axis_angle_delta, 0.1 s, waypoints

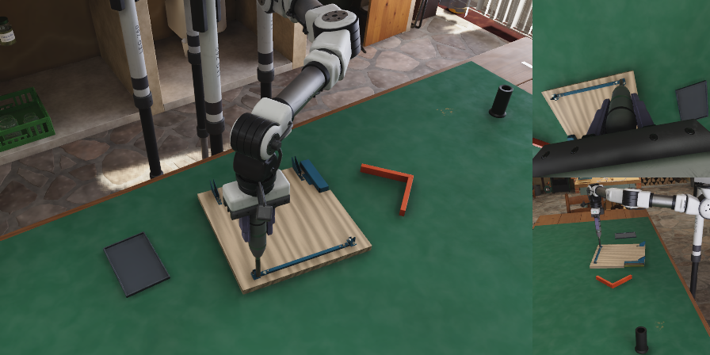R 501 -613 156, 0 0 -100, -64 -77 0, 35. Base. Camera 825 -1199 896, -34 66 -67, 89 46 0

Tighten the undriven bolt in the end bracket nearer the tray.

position: 0.0 0.0 -0.2; rotation: -0.94 -0.33 0.07 0.1; gripper: 0.0
base: 0.0 0.1 0.0
